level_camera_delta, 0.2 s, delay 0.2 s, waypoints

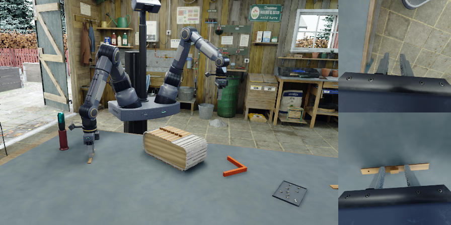R -383 550 1114, 0 100 0, -16 0 99, 44. L 325 314 1470, 0 100 0, 0 0 100, 24. Base. Camera 567, 1 28 96, 100 -3 0

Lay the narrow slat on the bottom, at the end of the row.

R499500501500500500460 L501500500499500499500 B500500500
